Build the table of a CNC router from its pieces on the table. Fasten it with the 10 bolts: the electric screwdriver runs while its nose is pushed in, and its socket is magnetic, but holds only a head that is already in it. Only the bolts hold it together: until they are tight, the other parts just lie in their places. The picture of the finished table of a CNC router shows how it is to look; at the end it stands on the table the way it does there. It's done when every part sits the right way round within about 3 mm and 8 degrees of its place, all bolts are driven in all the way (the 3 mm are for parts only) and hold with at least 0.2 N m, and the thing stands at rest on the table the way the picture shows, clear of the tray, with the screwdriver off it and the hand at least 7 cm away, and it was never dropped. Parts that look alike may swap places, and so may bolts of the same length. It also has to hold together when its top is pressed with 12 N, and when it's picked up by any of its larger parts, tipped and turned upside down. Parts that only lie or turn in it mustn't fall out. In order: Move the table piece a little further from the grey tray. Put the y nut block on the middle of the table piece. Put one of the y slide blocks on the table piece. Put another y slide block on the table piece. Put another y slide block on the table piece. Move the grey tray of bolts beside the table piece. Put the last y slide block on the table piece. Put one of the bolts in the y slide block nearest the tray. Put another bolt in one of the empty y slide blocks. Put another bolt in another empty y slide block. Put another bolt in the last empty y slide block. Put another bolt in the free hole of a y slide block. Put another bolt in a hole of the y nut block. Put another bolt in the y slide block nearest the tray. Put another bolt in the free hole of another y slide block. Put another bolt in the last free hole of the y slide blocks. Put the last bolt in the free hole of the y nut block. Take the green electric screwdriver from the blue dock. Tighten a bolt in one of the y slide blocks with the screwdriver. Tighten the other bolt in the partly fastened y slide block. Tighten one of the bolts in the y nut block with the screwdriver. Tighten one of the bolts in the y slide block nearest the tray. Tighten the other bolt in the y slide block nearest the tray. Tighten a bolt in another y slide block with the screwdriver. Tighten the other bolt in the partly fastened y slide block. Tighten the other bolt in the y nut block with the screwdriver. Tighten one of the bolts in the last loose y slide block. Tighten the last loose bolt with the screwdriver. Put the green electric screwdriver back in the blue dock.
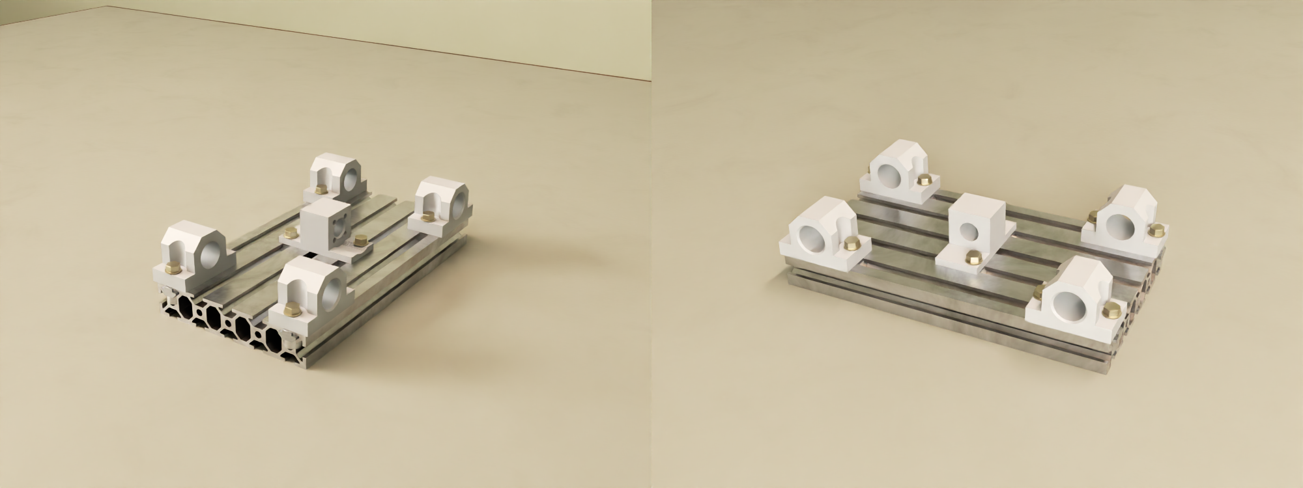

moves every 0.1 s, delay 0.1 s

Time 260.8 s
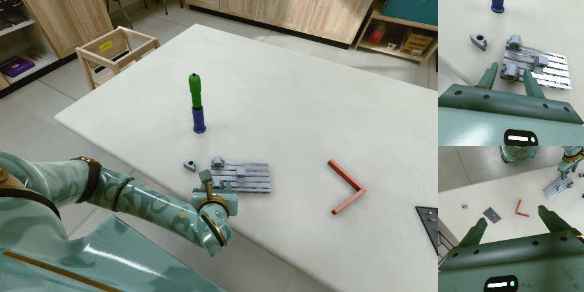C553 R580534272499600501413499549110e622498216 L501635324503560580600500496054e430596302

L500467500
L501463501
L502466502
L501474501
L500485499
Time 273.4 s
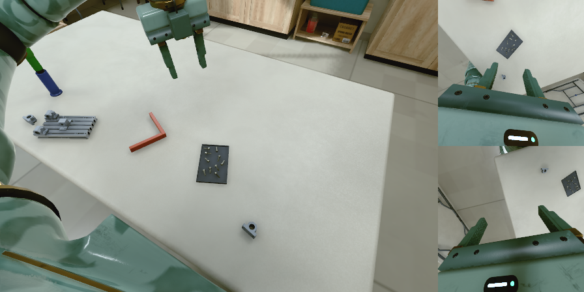C553 R580536275500600501412499548110e623500219 L489567347511599498593491536054e419538331

L525521464488517504500
L525523465488516503500
L523526466489516503500
L521528467490515503500
L520531470490515503500
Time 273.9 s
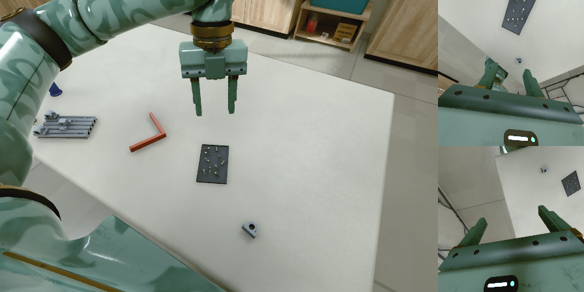C553 R580536275500600501412499548110e623500219 L503580328499597475600502506054e434545336

L518535474490514503500
L516537476491513503500e527531497
L515537475491513502500
L515537476492512502500
L514538476493511502500
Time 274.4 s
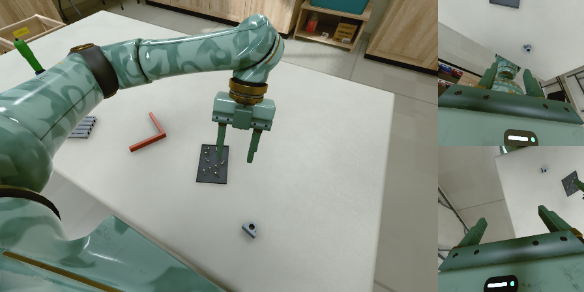C553 R580536275500600501412499548110e623500219 L512597315487591461598506481054e447558335

L514538476493511502500
L514536477494510502500
L514537477494510502500e526530481
L515540477493510502500
L512535480491513502500
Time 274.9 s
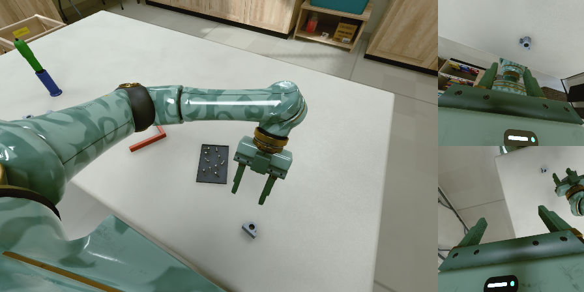C553 R580536275500600501412499548110e623500219 L520618302473584453591507460054e462574328

L507526485489518503500
L504520490489518503500e530502488
L502518493491515503500
L501517497494509502500e517499492
L500516500
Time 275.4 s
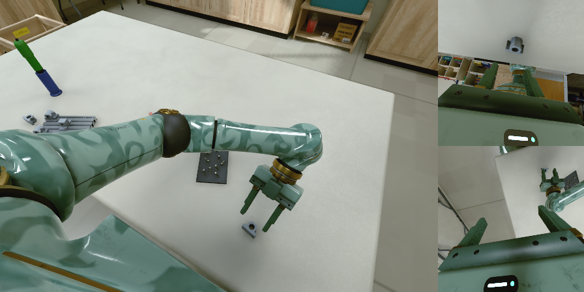C553 R580536275500600501412499548110e623500219 L524633294454571448576501435054e478580319

L499511501
L499505500
hold
hold
hold
hold
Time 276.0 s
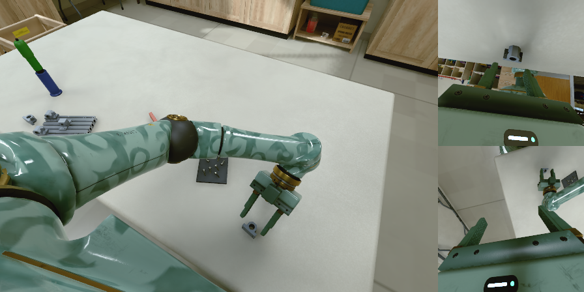C553 R580536275499600501412499548110e623500219 L524638294452570448574500433054e480581317

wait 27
L499505499
L498512499
L498515498
L499515499
L499514499
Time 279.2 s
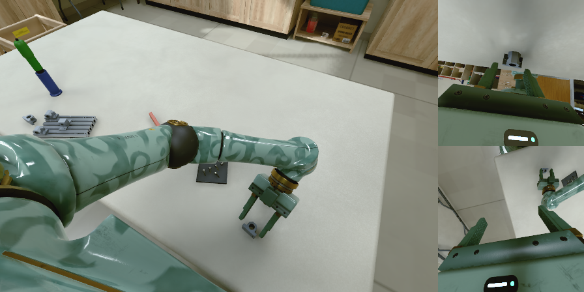C553 R580536275499600501412499548110e623500219 L524643294452570447574500433054e480583315

L499513500
L499508500
L500503500
hold
L500499499501499499460
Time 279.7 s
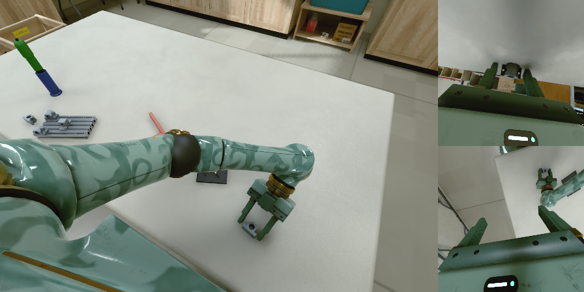C553 R580536275499600501412499548110e623500219 L523648294452570447574500433054e481586312

L500499499501499499460
L499500500500500500490
L499500500500501500490
L500500500500500500490
hold
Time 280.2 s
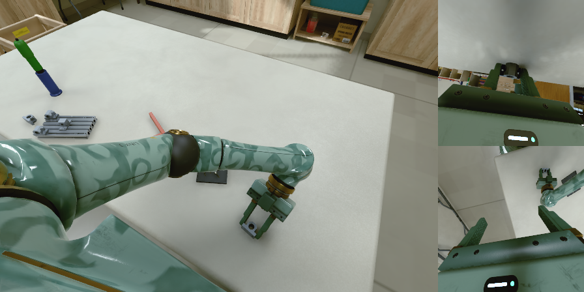C553 R580536275499600501412499548110e623500219 L523648294452571448574500433041e481586312

L500500500500500500500
hold
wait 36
L500499500
L500493500
L500484500
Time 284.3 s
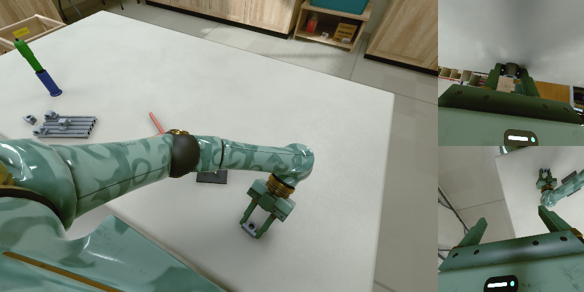C553 R580536275499600501412499548110e623500219 L524648294452570447574500433041e481586312

L500476500
L499471499
L499467499
L499464500
L499468500
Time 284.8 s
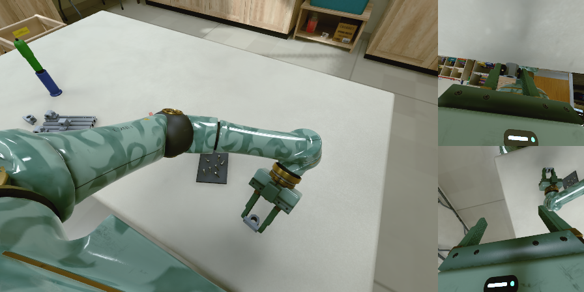C553 R580536275499600501412499548110e623500219 L523631294453571448574500433041e477577321

L499477500
L500487500
hold
hold
hold
hold
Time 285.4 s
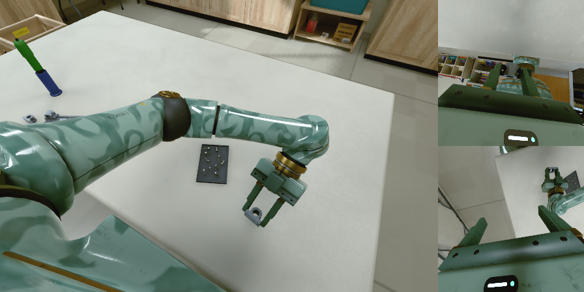C553 R580536275499600501412499548110e623500219 L523625294452571448574500433041e477572324

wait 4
B500505500
B499516500
B498529500
B498539500
B498545500
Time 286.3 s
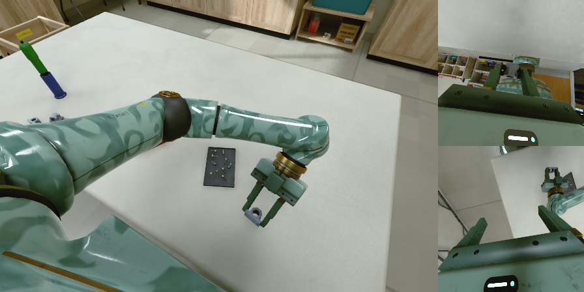C552 R577539278499600501413499550110e619503221 L520627298451571448573500432041e475575329

B498544500
B498539500
B498530500
B499516500
hold
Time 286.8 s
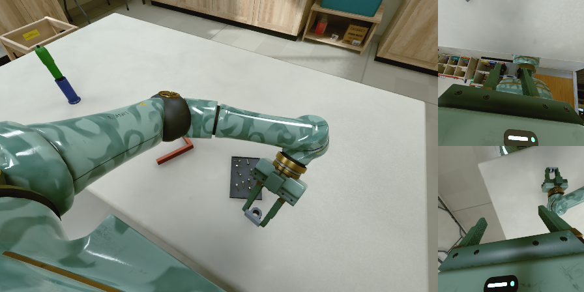C552 R576536273500600500413500549110e619500216 L519624293452571448573500432041e475572323

hold
hold
hold
hold
hold
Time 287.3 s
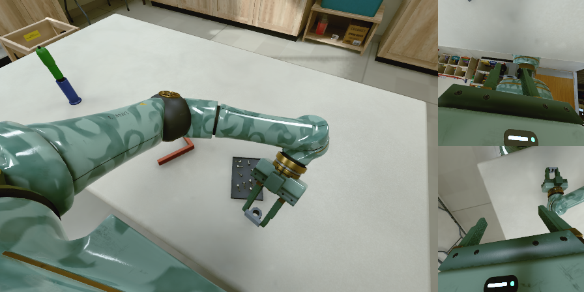C552 R576536273500600501413499549110e619500216 L520624293452571448573500432041e475572323

hold
hold
hold
hold
hold
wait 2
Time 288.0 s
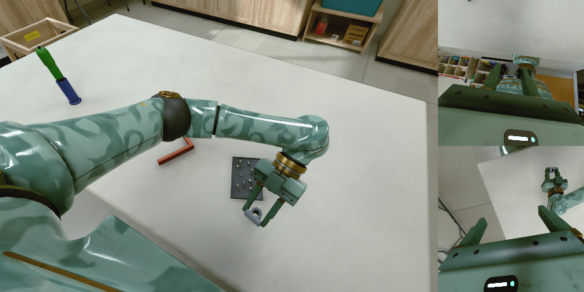C552 R576536273499600501413499549110e618500216 L520624293452571448573500432041e474572323

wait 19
L498499502502498499500
L495499506504494497500
L491498512507488494500
L488498518510483491500
L486498523513480489500
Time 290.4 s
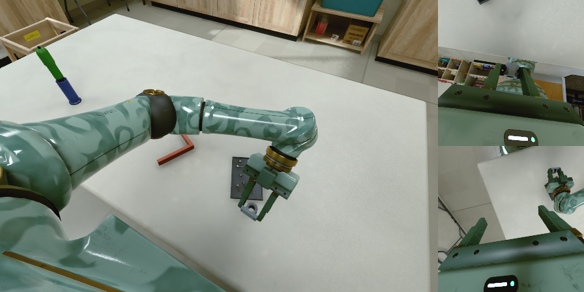C552 R576536273499600501413499549110e618500216 L517624297463578449582501442041e467573326

L485499524513479489500
L485499524514478489500
L485499526514477488500
L485498528514477488500
L483498528514478488500
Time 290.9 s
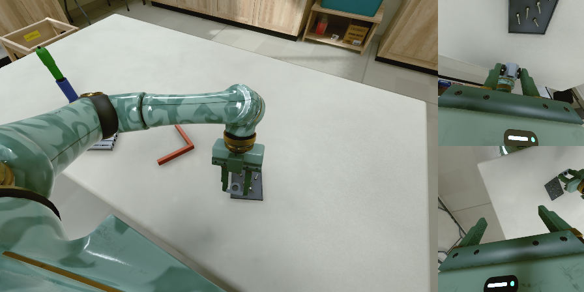C552 R576536273499600501413499549110e618500216 L509623312501594465598491480041e438575327

L482498528515478488500e451502484
L482497528515478489500
L481496529515477489500
L480495528515478488500
L479496527515478488500
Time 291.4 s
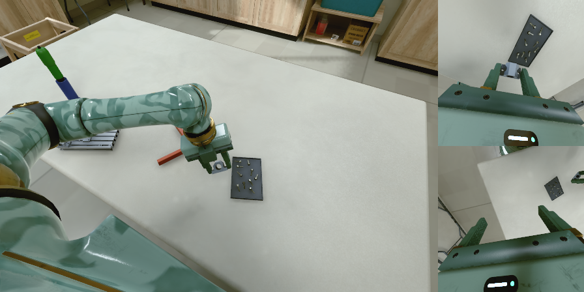C552 R576536273499600501413499549110e619500216 L499621327530595499594470517041e412574319

L479497527515477488500
L478497528515477488500
L477496527515478488500
L475495526515478488500
L475495525515477488500
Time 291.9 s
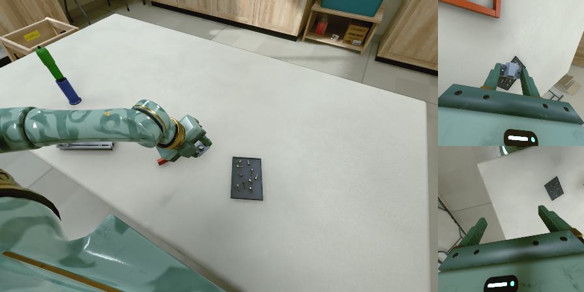C552 R576536273499600501413499549110e619500216 L486619343542581541571443541041e393567308

L475496524515477489500
L475497524515477489500
L473498523514479491500
L470499524512482494500e494508484
L466502524509490500500
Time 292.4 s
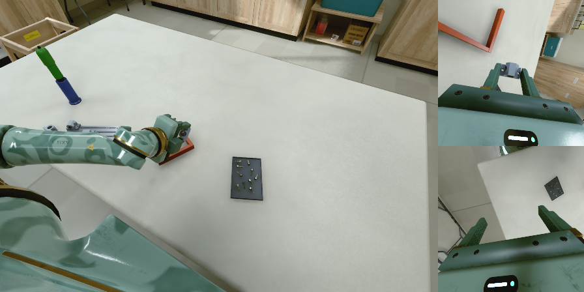C552 R576536273499600501413499549110e619500216 L472617355533558575540420544041e386566299

L461505525505500509500
L459506524501506516500
L457507523500508518500
L455508520500509518500
L454509517500509518500
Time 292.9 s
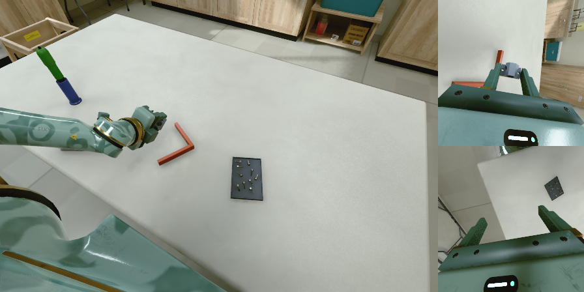C552 R577536273499600501413499549110e619500216 L450620368525558577558427536041e382551301

L454510515499508518500
L454510515500508517500
L454512514500508516500
L455512514500507515500
L454512514500507515500
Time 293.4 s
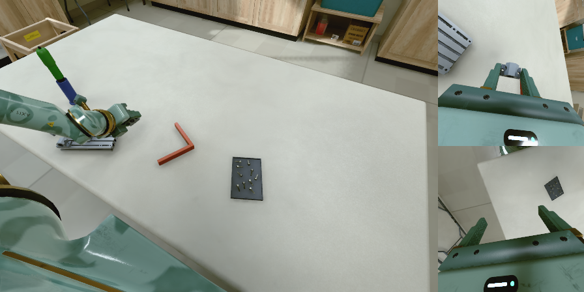C552 R576536273499600501413499549110e619500216 L423627378516566573585453523041e382535304

L454512514500507515500
L459511512500509518500
L468510508500511522500
L478509505500511522500
L485511503500510520500
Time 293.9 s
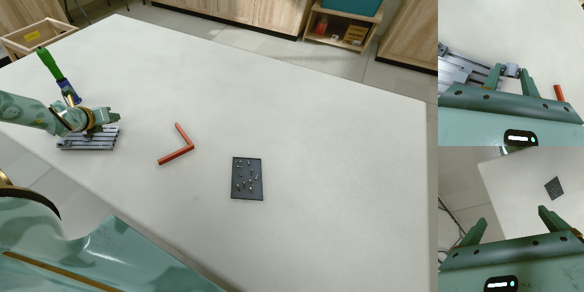C552 R577536273499600501413499549110e619500216 L405632383506570571598483508041e382536304

L491513502500507514500
L496515501
L500512501
hold
hold
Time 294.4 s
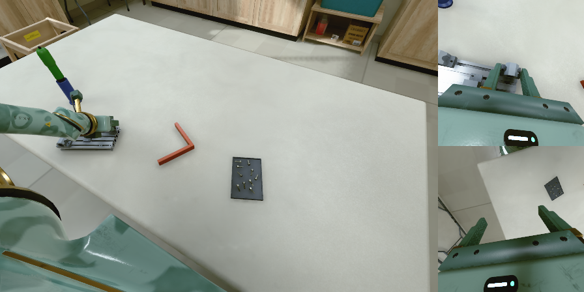C552 R577536273499600501413499549110e619500216 L402639384501571570600499500041e381547300

hold
hold
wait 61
L500503499501500501500
L500507499
L500508499500500501500
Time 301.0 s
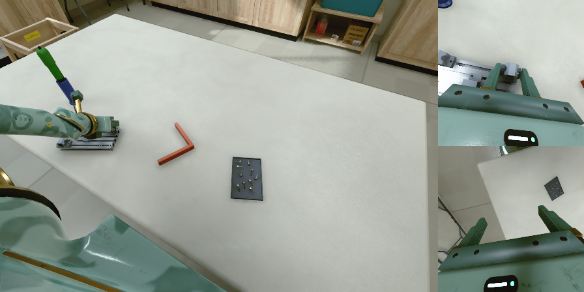C552 R577536273499600501413499549110e619500216 L402640384500571571600499500041e380549300

L500506499
hold
L500501499
hold
hold
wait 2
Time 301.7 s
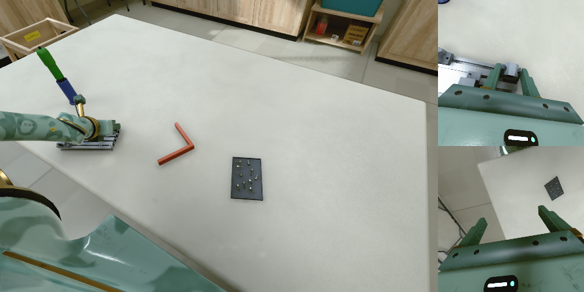C552 R577536273499600501413499549110e619500217 L402642384500571571600500500041e380552298

hold
hold
hold
hold
hold
hold
hold
hold
hold
hold
hold
hold
hold
hold
hold
hold
hold
hold
hold
hold
hold
hold
hold
hold
hold
hold
hold
hold
hold
hold
hold
hold
hold
hold
hold
hold
hold
hold
hold
hold
hold
hold
hold
hold
hold
hold
hold
hold
hold
hold
hold
hold
hold
hold
hold
hold
hold
hold
hold
hold
hold
hold
L501501499
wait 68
L500501499500500500515
L500501499500500500513
hold
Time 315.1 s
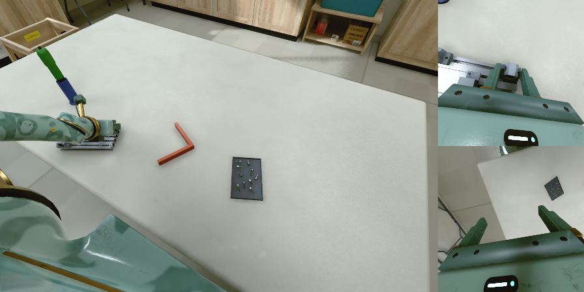C552 R577536273499600501413499549110e619500217 L402643384500570571600500500052e380552298

hold
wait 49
L500499500
L499492499
L500483499
L503476498500496499500
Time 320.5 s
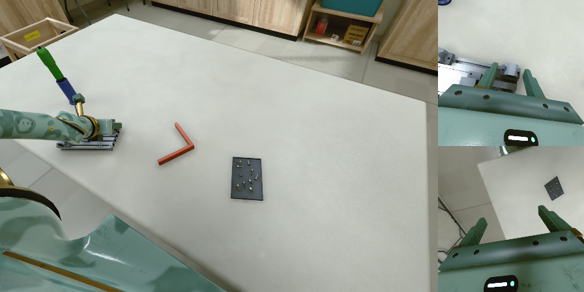C552 R576536273500600501413499549110e619500216 L402640383500570571600500500054e380550299

L508474495501491498540e511459521
L518482486501487497540
L528491477500485496538
L532493471499484495500
L535493468498484495500
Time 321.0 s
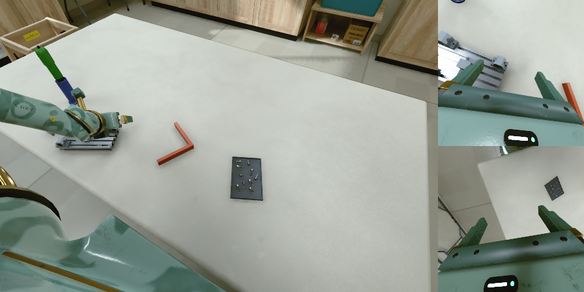C553 R575540271499600501413499550110e617504215 L410635375489570570598495520110e382541304

L537494469496485495500e490543479
L537495470495487495500
L537496471493488495500
L541497472492490495500
L543499473491493495500
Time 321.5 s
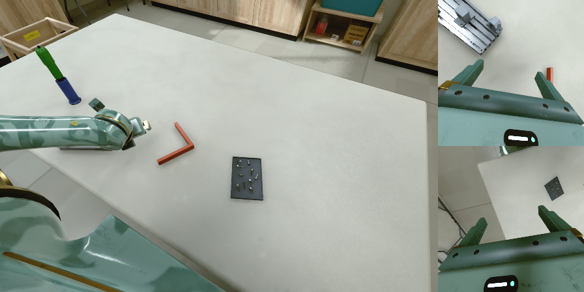C552 R576535273500600501413499549110e619500216 L434627358478579557587490547110e383564295

L544501474490494494500
L545502476489496494500
L545501478488498495500
L545500480488501495500
L545501482488503495500
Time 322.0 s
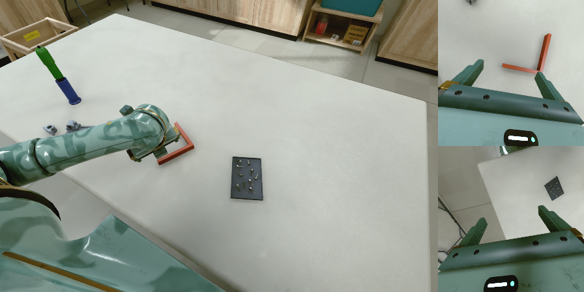C552 R576535273500600501413499549110e618500216 L456628346483590540584492554110e395583296

L545502483488505496500
L546503485488507496500e539518511
L547504489488509496500
L549504492488511497500
L548505494490513497500e542510510
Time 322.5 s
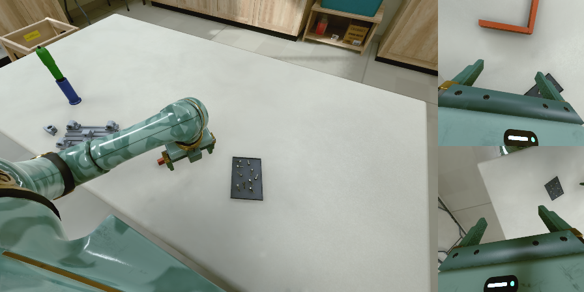C552 R576536273500600501413499549110e618500216 L481630339494598520590497544110e416594303

L548505494491515497500
L546505493492516498500
L546504493493517499500e542504504
L545504494495517500500
L544506495496517500500
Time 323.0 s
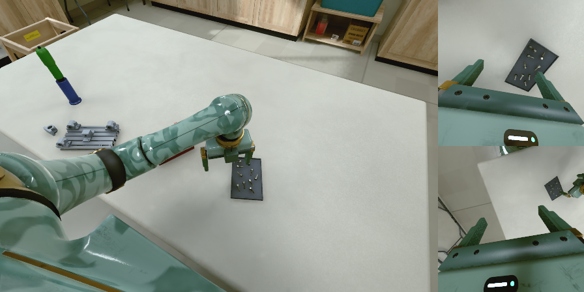C552 R576536273500600501413499549110e619500216 L508633336499600504599500516110e439597308

L535511497497516500500
L524515499498515500500
L511517501499509499500
L503517501500503499500e503507492
L499511500
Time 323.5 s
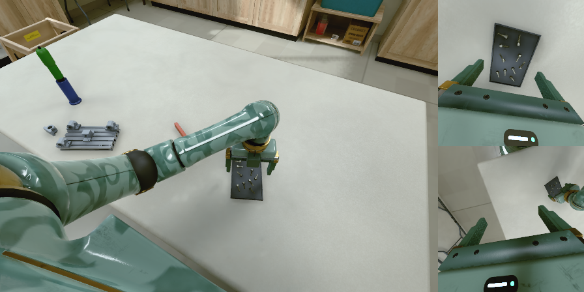C552 R576536273500600501413499549110e618500216 L522641335499600499600501492110e456598307

hold
hold
L499500500
hold
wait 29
L500505500
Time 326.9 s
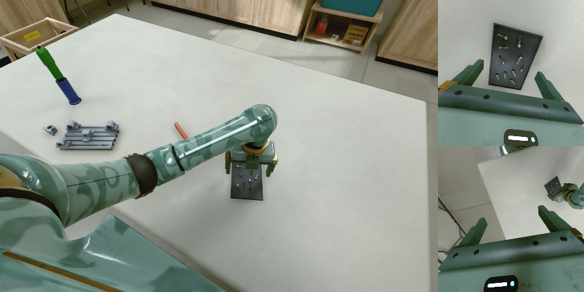C552 R576536273499600501413499549110e618500216 L522642335499600500600501492110e455599306

L500513500
L500516500
L499515499500499500500
L499510499
L499504500
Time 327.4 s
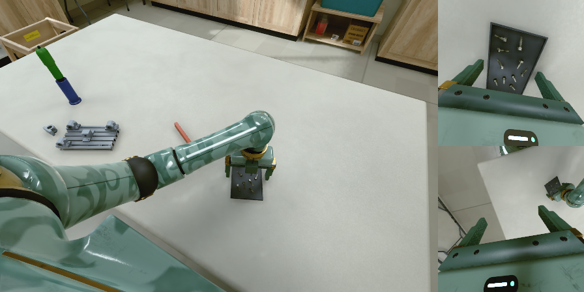C552 R576536273499600501413499549110e618500216 L521649334499600499600501493110e455600304

hold
L499500500501500500460
L499500500501500500460
L500500500500500500460
L500500500500500500490
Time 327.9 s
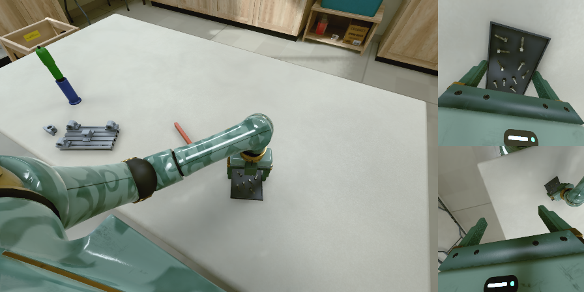C552 R576536273499600501413499549110e618500216 L521649334499600500600501493096e455600304

L500500500500500500490
L500500500500500500490
hold
hold
hold
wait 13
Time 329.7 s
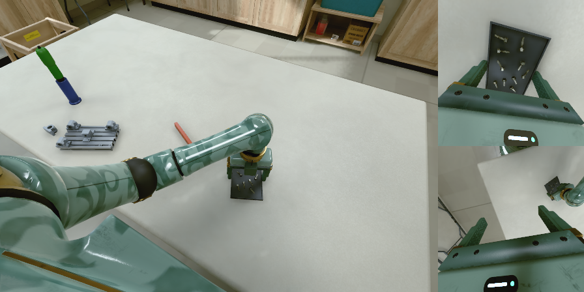C552 R576536273499600501413499549110e619500216 L521649335500600500600500493096e455600304

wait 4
L500495500
L500487500
L501477500
L501468499
L497465501500500500500
L491466503e495493509
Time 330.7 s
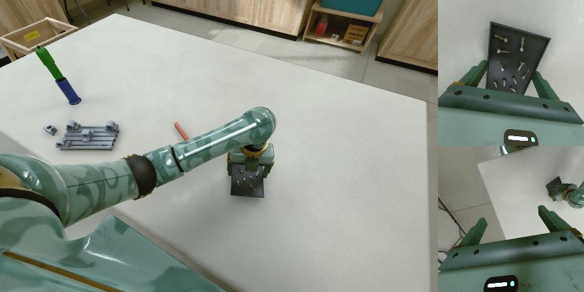C553 R575540271499600501413499550110e617505214 L520645333499600500600501493096e453602306

L480471506500499500500
L465478509e463486517
L456486511500499500500
L455490511500499500500
L456492510
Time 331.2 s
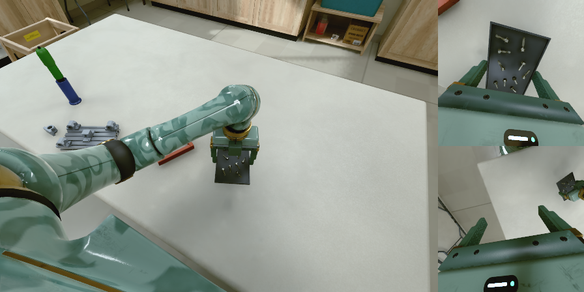C553 R575541271499600501413499550110e617505215 L506635337499600500600501494096e440598311

L456491510500499500500
L454492511
L452492512500499500500
L452493512e463491490
L452495511
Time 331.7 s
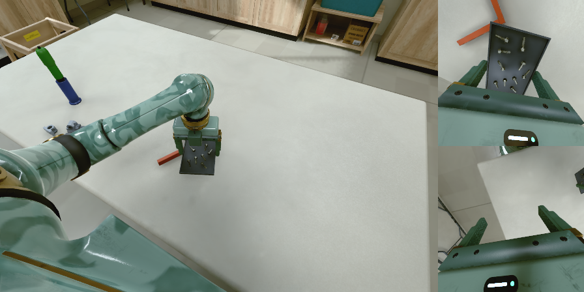C552 R576536273499600501413499549110e619500216 L483628344499600500600501496096e419589311

L452497511500499500500
L453499512
L453502511501499501500
L454503510501499501500e477494482
L453504509500499501500
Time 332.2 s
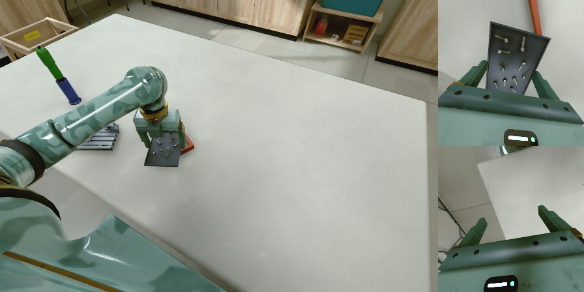C552 R576536273499600501413499549110e619500216 L457629350500600500600500497096e402584303

L454505509
L457507509500499501500
L462510509501498500500e492503487
L474514506
L486518502500499501500
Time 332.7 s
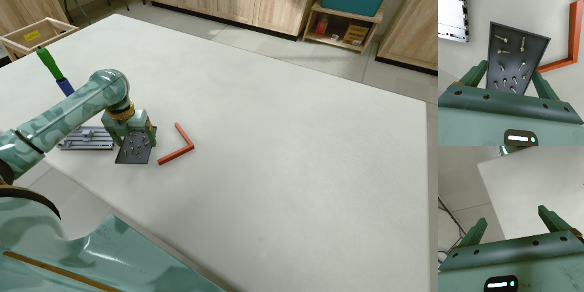C552 R577536273499600501413499549110e619500216 L433634355500600500600500499096e394583294

L495520501
L499521500
L501519500
L501517501
L501510500
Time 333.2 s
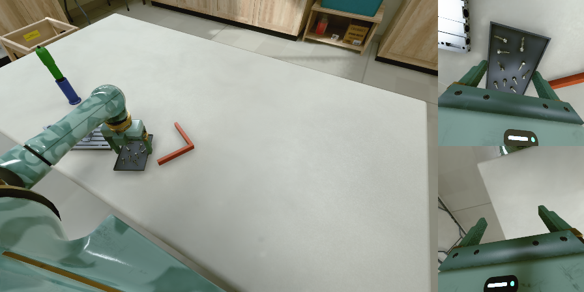C553 R575540271500600501413499550110e617505214 L428651355499600499600501500096e396593290

L501503499
hold
hold
hold
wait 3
L501502499500500500514
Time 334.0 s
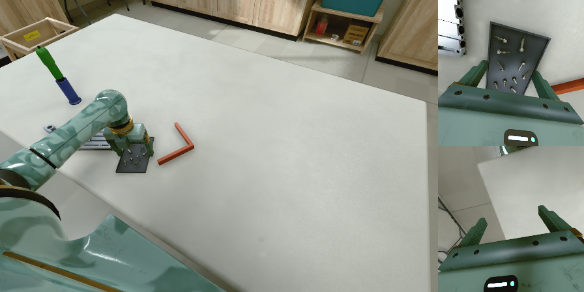C552 R576536273499600501413499549110e619500216 L429649357499600500600501500096e398590291

hold
hold
hold
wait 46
L500499499
L500491499e499499500
